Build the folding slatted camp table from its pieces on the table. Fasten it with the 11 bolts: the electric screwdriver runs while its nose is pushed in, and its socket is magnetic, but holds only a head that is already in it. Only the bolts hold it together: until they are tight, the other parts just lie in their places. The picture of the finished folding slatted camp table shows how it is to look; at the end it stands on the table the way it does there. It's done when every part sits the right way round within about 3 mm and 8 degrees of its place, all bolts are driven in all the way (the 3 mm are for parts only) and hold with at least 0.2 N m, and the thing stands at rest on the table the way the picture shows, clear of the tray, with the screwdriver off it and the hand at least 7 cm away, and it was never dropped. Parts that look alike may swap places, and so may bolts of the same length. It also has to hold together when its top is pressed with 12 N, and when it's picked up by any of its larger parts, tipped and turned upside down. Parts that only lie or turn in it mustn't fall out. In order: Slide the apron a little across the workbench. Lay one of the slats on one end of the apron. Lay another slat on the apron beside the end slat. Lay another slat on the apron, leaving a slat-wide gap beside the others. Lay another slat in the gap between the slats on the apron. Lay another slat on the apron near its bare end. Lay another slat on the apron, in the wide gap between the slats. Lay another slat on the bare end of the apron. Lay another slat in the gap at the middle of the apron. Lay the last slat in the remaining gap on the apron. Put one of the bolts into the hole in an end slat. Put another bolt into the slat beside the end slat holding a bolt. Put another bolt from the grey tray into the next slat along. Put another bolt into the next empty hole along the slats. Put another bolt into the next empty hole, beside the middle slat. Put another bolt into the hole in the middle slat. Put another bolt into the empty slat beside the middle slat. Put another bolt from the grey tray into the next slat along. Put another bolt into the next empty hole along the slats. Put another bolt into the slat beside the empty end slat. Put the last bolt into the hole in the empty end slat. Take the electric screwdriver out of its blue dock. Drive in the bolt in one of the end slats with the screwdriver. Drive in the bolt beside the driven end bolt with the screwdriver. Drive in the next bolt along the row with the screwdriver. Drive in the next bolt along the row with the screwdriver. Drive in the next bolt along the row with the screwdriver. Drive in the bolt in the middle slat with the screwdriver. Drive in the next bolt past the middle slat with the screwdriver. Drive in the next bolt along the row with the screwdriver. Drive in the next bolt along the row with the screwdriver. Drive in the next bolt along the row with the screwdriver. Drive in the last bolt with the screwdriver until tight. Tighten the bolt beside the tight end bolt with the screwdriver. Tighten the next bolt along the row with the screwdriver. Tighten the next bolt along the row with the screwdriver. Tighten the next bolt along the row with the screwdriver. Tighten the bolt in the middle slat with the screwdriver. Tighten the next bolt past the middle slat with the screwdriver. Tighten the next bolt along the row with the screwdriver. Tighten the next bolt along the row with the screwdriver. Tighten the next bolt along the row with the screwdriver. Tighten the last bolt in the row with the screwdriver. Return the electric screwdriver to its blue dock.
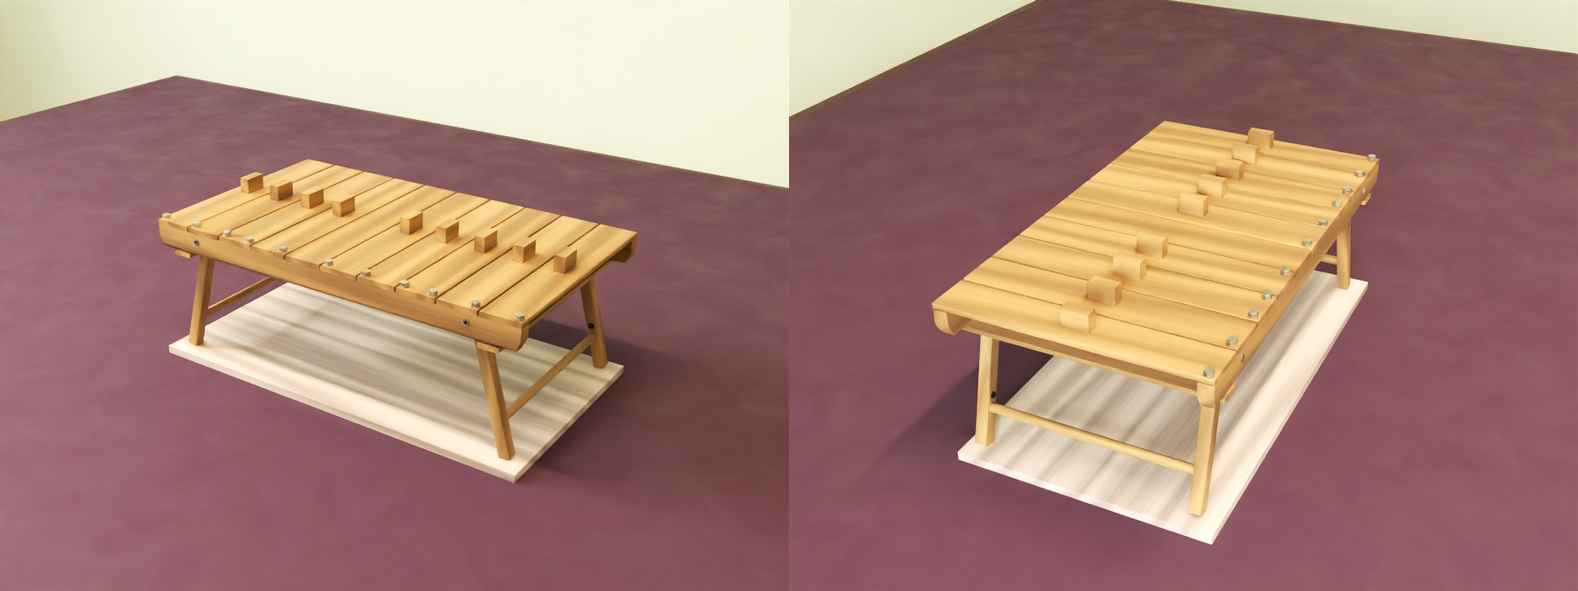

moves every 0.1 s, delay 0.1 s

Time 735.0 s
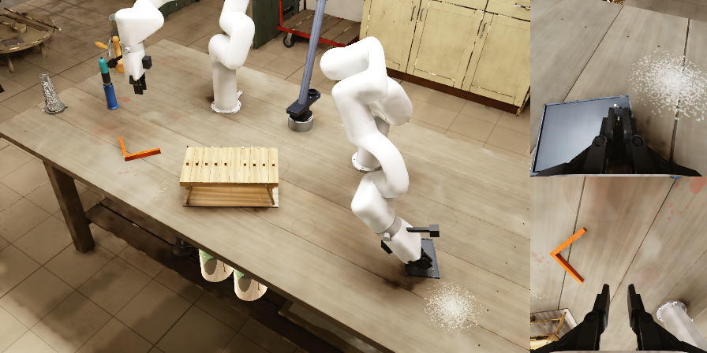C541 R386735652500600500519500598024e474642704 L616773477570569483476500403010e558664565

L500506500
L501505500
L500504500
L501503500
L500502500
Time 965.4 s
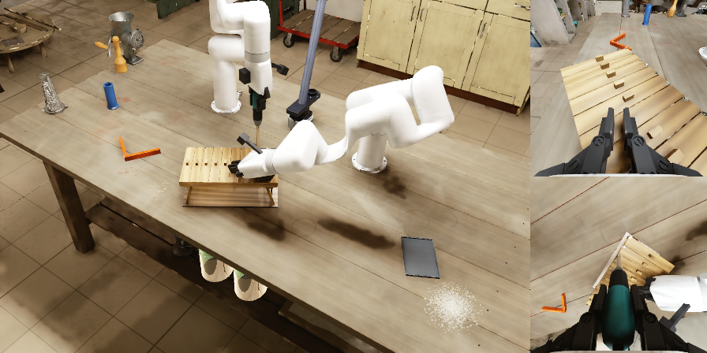C541 R496709584500600500552500415031e465641687 L477748554426549545552500586012e612673542

R500502501
R500503501
R500504501
R499503499502500500500
R498503498502500499500
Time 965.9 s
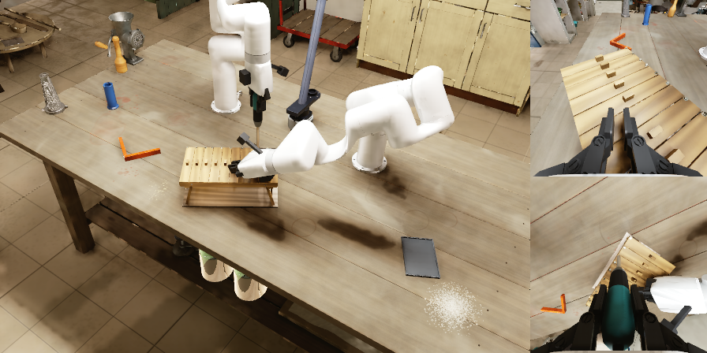C541 R496710585500600499552499415031e465641687 L477748554426549545552500586012e612673542

R497504497503500498500
R497504498503500498500
R498505499
R499506501
R500507501
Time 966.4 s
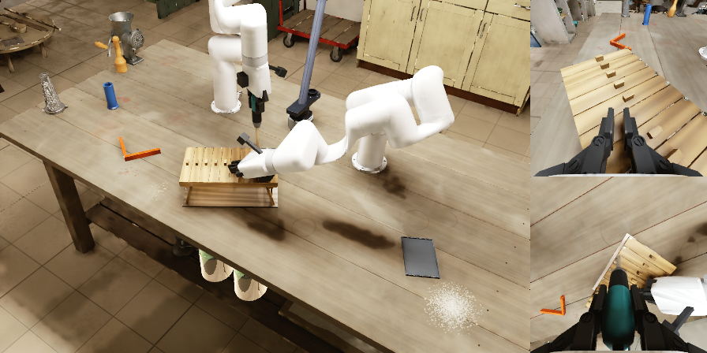C541 R495710583502600502552501415031e465641684 L477748554426549545552500586012e612673542

R500507502
R499508502
R499508503
R499509502
R499510502
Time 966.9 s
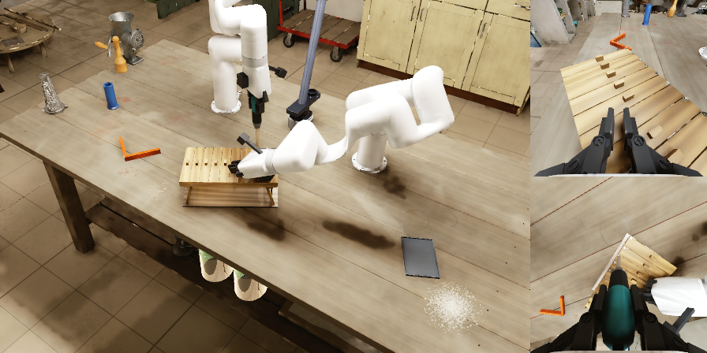C541 R495711583503600502552500415031e465641685 L477748554426549545552500586012e612673542

hold
hold
hold
hold
hold
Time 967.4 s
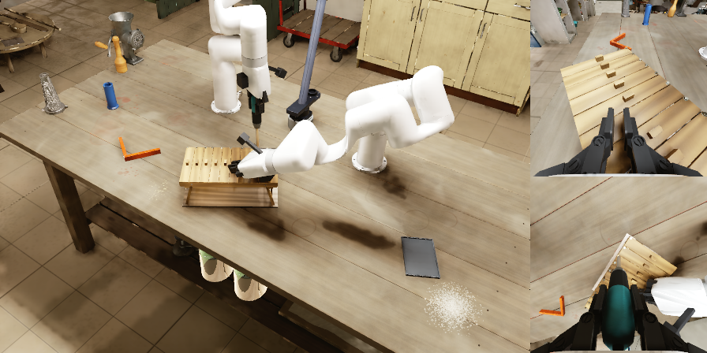C541 R495711583503600502552500415031e465641685 L477748554426549545552500586012e612673542

hold
hold
hold
hold
hold
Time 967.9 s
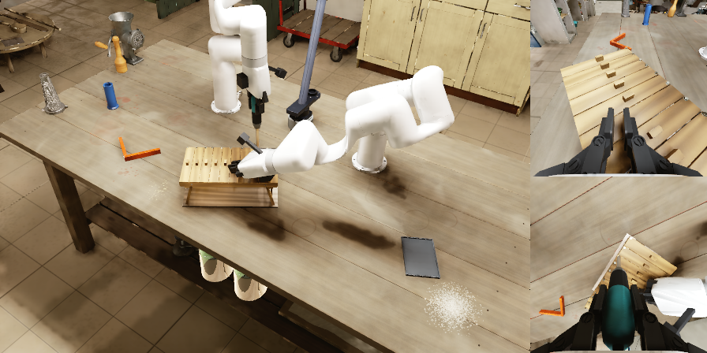C541 R495711583503600502552500415031e465641685 L477748554426549545552500586012e612673542

hold
hold
hold
hold
hold
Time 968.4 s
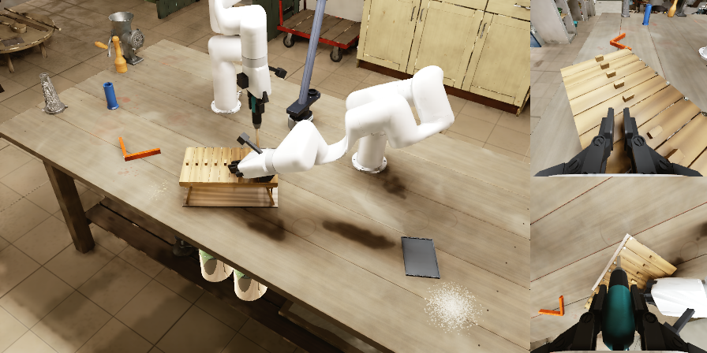C541 R495712583503600502553500415031e465641685 L477748554426549545552500586012e612673542

hold
hold
hold
hold
hold
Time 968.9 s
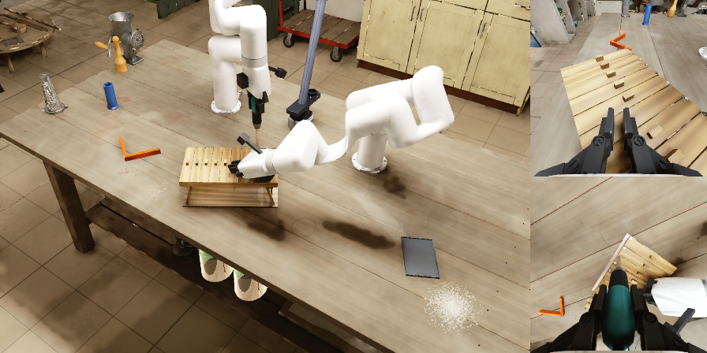C541 R495712583503600502553500415031e465641685 L477748554426549545552500586012e612673542

hold
hold
hold
hold
hold
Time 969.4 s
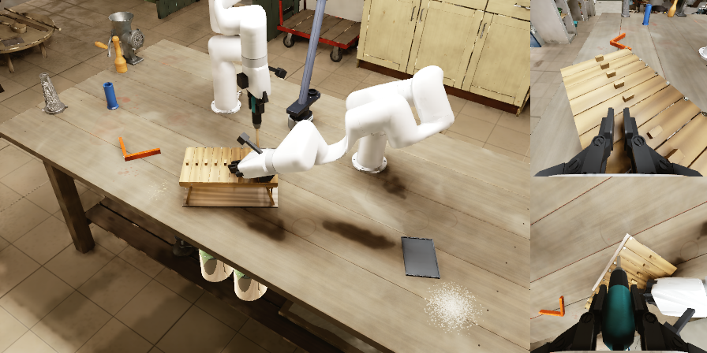C541 R495712583503600502552500415031e465641685 L477748554426549545552500586012e612673542

hold
hold
hold
hold
hold
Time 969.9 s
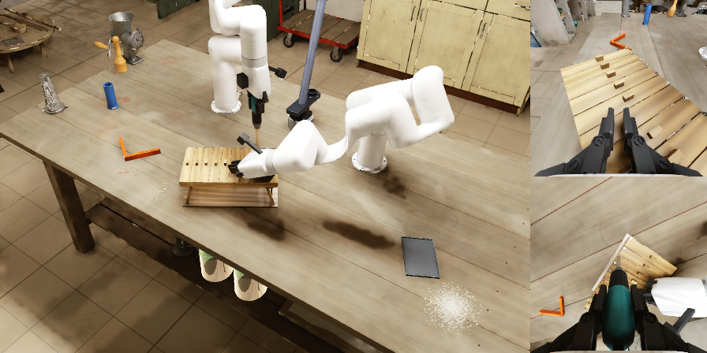C541 R495712583503600502552500415031e465641685 L477748554426549545552500586012e612673542

hold
hold
hold
hold
hold
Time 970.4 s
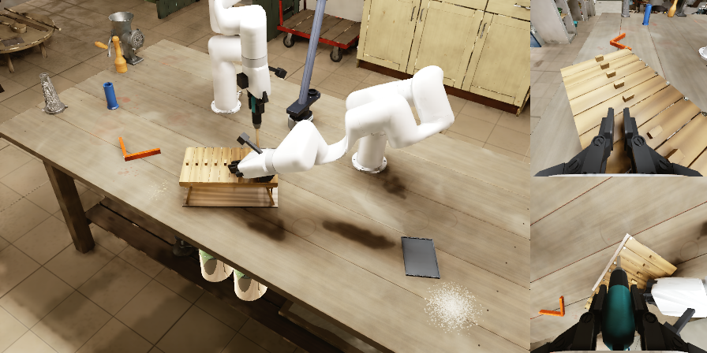C541 R495712583503600502552500415031e465641685 L477748554426549545552500586012e612673542

hold
hold
hold
hold
hold
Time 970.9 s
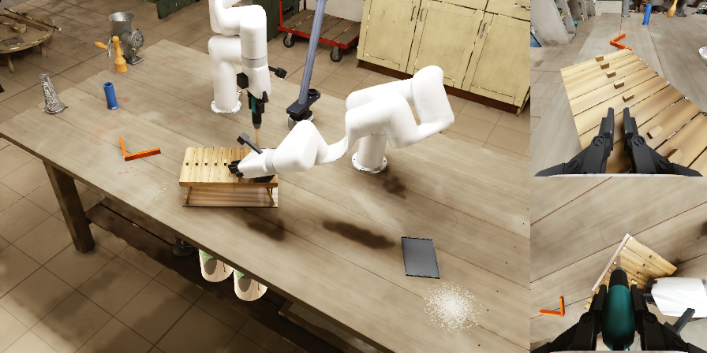C541 R495712583503600502552500415031e465641685 L477748554426549545552500586012e612673542

hold
hold
hold
hold
hold
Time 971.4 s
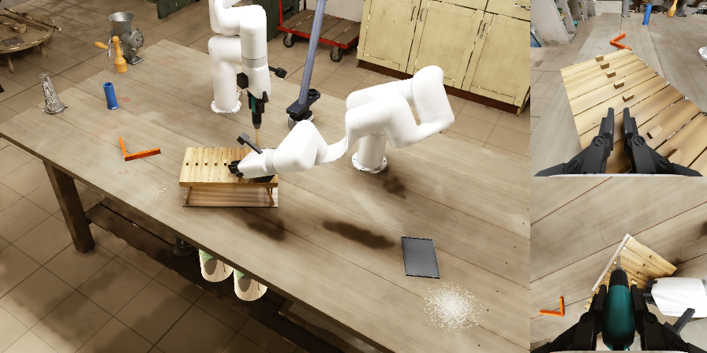C541 R495712583503600502552500415031e465641685 L477748554426549545552500586012e612673542

hold
hold
hold
hold
hold
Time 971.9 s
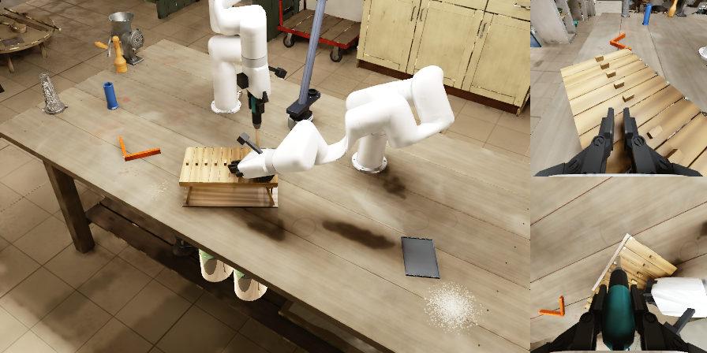C541 R495712583503600502552500415031e465641685 L477748554426549545552500586012e612673542

hold
hold
hold
hold
hold
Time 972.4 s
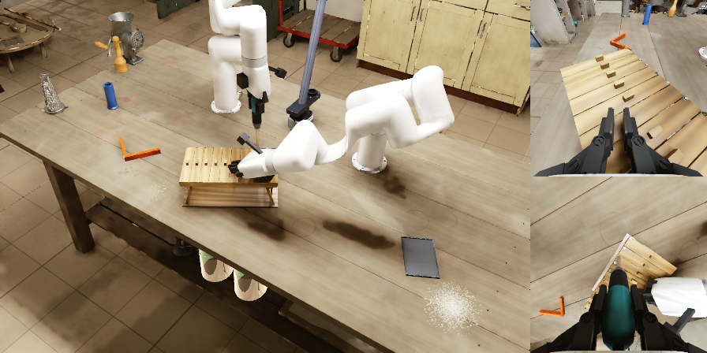C541 R495712583503600502552500415031e465641685 L477748554426549545552500586012e612673542

hold
hold
hold
hold
hold
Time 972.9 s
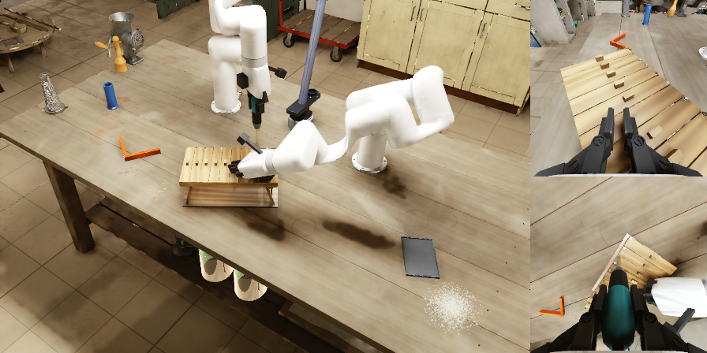C541 R495712583503600502552500415031e465641685 L477748554426549545552500586012e612673542

hold
hold
hold
hold
hold
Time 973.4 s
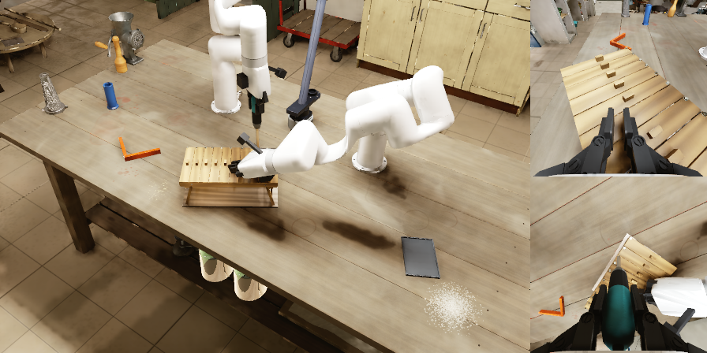C541 R495712583503600502552500415031e465641685 L477748554426549545552500586012e612673542

hold
hold
hold
hold
hold
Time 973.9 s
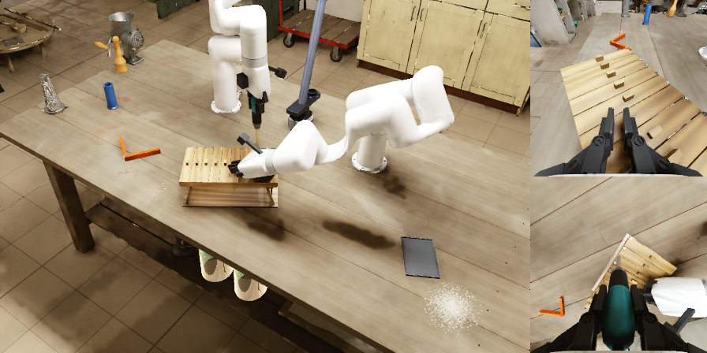C541 R495712583503600502552500415031e465641685 L477748554426549545552500586012e612673542

hold
hold
hold
hold
hold
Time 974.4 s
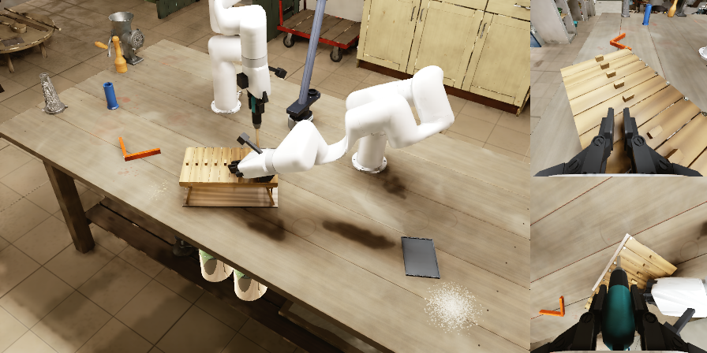C541 R495712583503600502552500415031e465641685 L477748554426549545552500586012e612673542

hold
R500507503501500501500
R501504503500500502500
R503501504499500502500
R503498503499500502500
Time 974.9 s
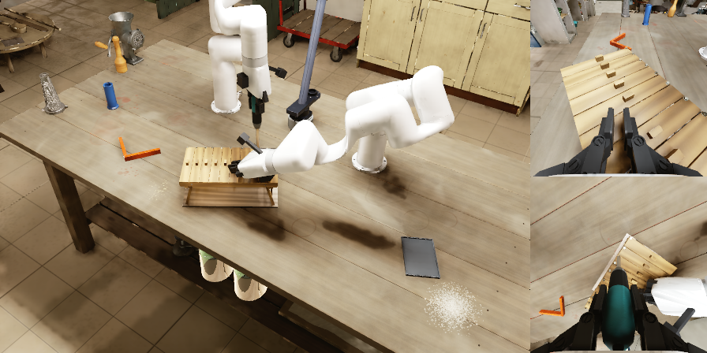C541 R496711584502600501552500415031e465641686 L477748554426549545552500586012e612673542

R502497502499500501500
R501496501
R500493500
R500489500
R497489500
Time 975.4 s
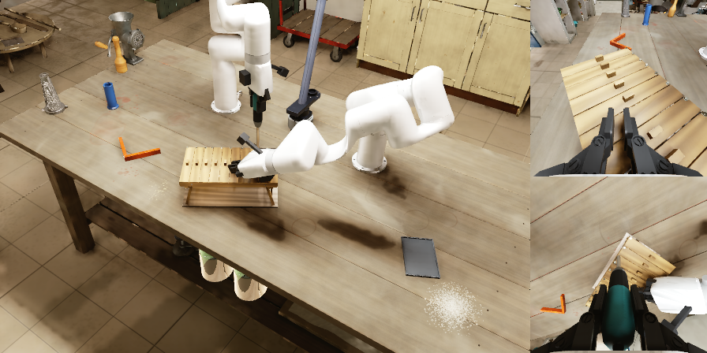C541 R496709585500600499552499415031e465641687 L477748554426549545552500586012e612673542

R492494500
R487498500
R486501500
R490504500
R495505500
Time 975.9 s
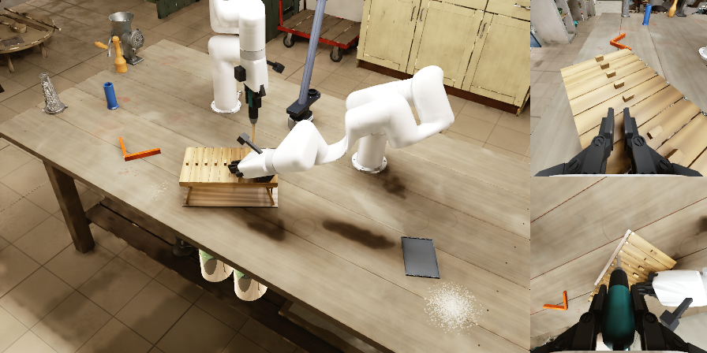C541 R492708585500600500552500415031e465641688 L477748554426549545552500586012e612673542

R499503500
R500503500
R500503500
R500503500
R500504501
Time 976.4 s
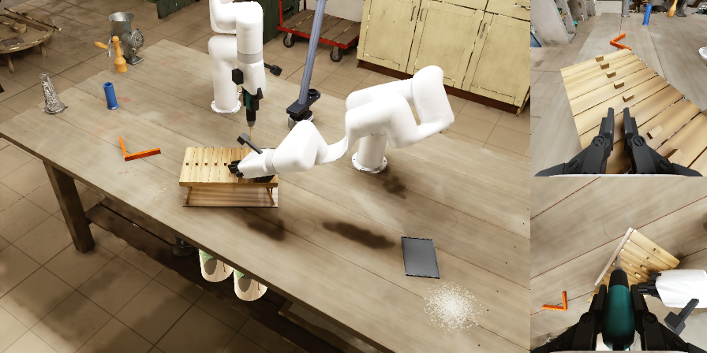C541 R491710584500600500552500415031e465641688 L477748554426549545552500586012e612673542

R500504502
R501505501500500501500
R502505500501500502500
R503505499502500502500
R503505499502500502500
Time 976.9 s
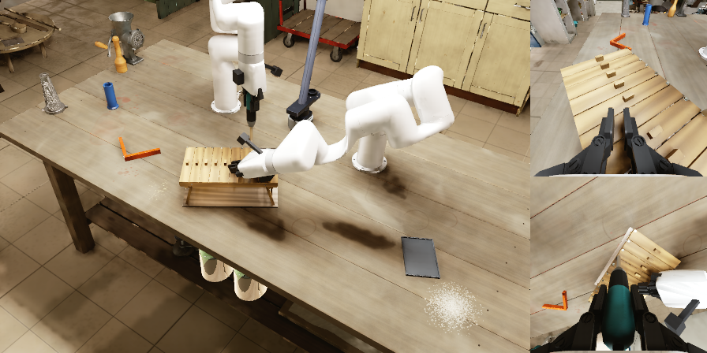C541 R492710584499600500552500415031e465641688 L477748554426549545552500586012e612673542

R503506500502500502500
R502506501
R500507502
R500508502
R500508502
